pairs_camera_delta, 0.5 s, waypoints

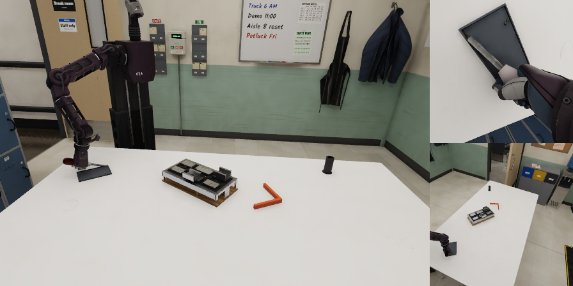R -671 119 1286, -62 50 61, 37 87 -33, 0, tips 30 53 87, 16 29 60, 4 27 60, -8 24 56, -18 24 54. Base. Camera 671, 2 -91 -41

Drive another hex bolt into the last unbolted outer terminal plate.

position x=+2 y=+3 z=-3 rotation rx=-4.9 ry=-1.9 rz=-3.8 thumb thumb_x=-2 thumb_y=+2 thumb_z=-1 index index_x=+1 index_y=+9 index_z=-16 middle middle_x=+0 middle_y=+11 middle_z=-10 ring ring_x=-1 ring_y=+11 ring_z=-11 little little_x=+0 little_y=+10 little_z=-17 | base forward=+0 left=+0 turn_left=+0.0
